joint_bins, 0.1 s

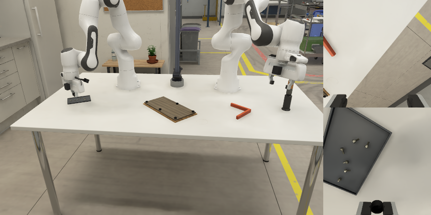R joints -17 13 -16 151 11 17 -8, 402 -608 832, -1 -1 -100, 58 82 -1, 15. L joints 8 12 -28 120 21 46 -89, 627 532 1009, 15 -12 -98, 83 56 6, 80. Camera 1842 161 1439, -90 -14 -42, -14 99 -3

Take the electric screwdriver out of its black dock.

134 126 133 130 126 127 129 29 121 126 126 130 134 129 119 254
